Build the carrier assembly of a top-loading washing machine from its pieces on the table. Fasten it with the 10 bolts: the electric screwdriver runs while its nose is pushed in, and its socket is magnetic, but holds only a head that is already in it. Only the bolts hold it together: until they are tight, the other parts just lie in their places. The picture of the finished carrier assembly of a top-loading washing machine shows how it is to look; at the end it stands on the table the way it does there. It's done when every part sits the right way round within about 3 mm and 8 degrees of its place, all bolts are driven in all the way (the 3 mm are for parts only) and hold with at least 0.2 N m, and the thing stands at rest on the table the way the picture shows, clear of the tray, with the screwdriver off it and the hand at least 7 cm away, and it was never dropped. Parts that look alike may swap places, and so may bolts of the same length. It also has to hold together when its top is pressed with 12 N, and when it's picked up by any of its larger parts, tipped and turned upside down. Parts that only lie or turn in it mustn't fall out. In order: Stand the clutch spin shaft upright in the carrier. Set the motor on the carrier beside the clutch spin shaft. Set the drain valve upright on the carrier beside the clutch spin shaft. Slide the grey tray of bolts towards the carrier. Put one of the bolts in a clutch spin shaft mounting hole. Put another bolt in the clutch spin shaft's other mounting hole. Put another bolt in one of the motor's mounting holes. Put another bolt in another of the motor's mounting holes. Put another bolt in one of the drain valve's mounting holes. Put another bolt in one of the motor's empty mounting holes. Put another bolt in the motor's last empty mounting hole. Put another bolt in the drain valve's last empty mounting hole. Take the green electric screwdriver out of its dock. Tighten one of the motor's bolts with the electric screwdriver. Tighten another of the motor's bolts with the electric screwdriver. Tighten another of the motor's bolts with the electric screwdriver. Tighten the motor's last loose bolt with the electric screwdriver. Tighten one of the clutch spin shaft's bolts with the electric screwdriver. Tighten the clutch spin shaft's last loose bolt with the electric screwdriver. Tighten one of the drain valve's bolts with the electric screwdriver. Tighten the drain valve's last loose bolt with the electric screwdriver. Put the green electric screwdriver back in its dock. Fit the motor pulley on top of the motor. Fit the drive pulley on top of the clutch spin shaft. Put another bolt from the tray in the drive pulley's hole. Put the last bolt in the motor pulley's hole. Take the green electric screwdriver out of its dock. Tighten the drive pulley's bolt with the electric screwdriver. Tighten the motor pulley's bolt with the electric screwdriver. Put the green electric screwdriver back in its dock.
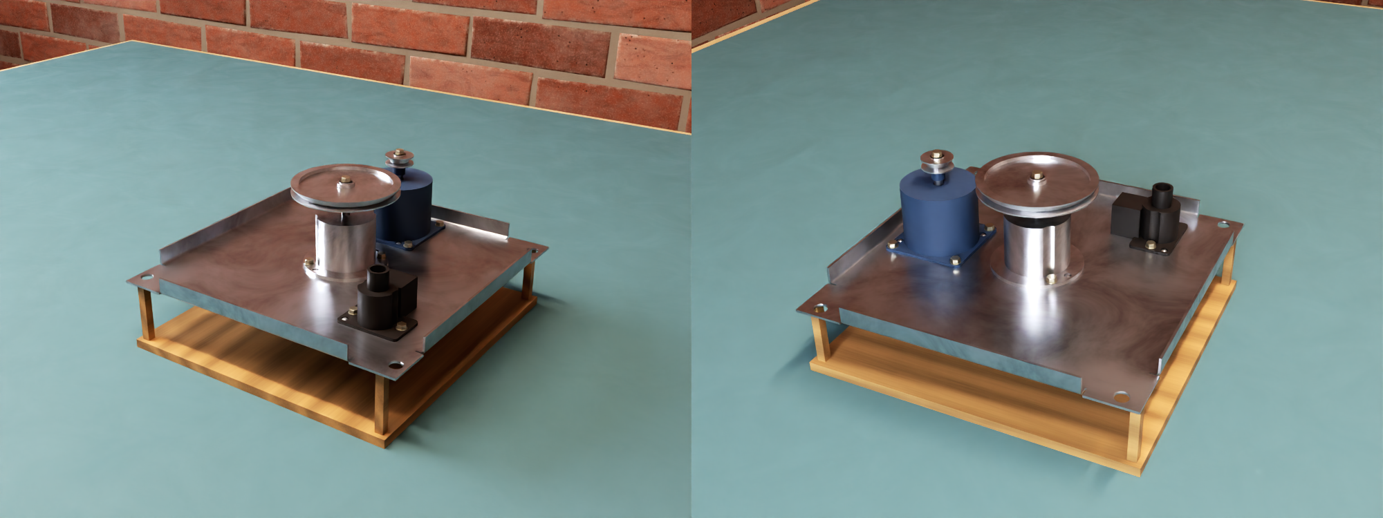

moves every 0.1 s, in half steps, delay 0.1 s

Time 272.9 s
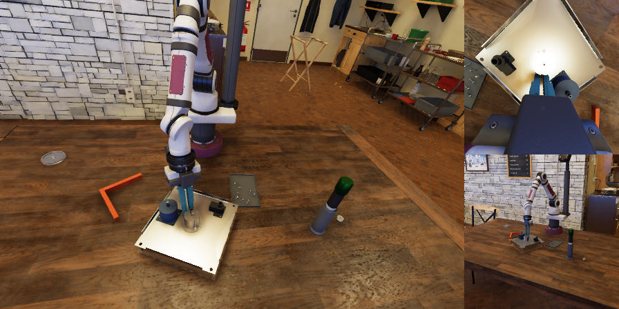C539 R482627341511597480412500452006

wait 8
R498504500
hold
R500504500
R500504500500500500514
R500502500500500500504
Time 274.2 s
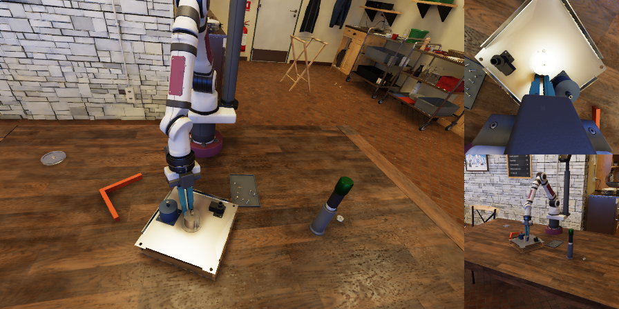C539 R482627341511597480412500452006

hold
hold
hold
hold
hold
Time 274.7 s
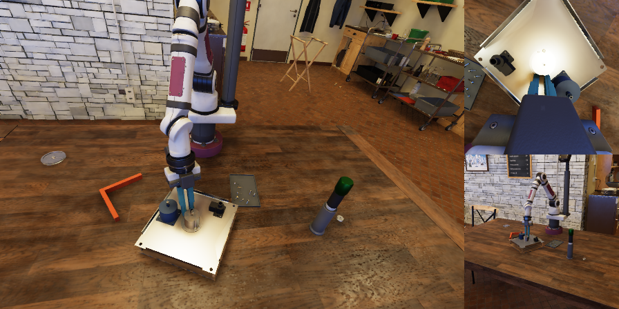C539 R482628341511597480412500452010

hold
hold
hold
hold
hold
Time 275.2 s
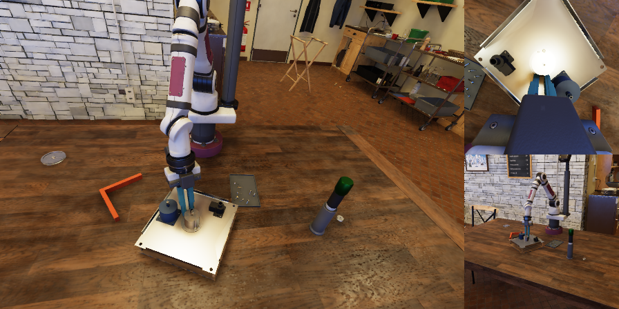C539 R482628341511597480412500452010

hold
hold
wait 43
R499496504
R502488510502502498500
R505478519507508495500
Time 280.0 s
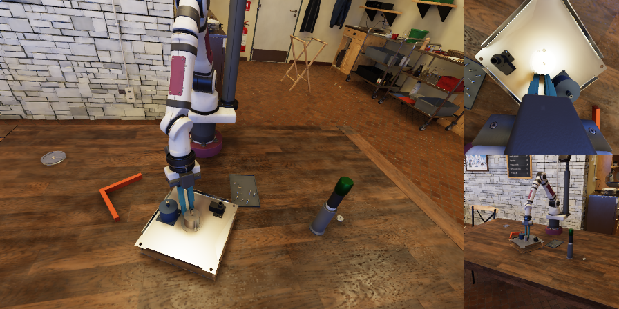C539 R482626342511597480412501453010

R512472530513518492500
R522470542524530486500
R529472547534540479505
R535476550540550474500
R539482551543554472500
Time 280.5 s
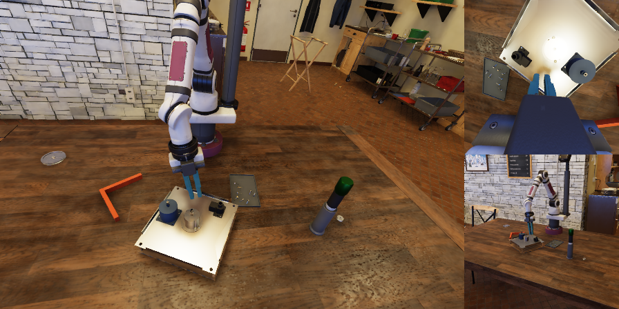C539 R487620351520598495404519478011

R539490551545556471497
R537496550545556471500
R537500548543558470500
R535504548543558470500
R533508546541558470500
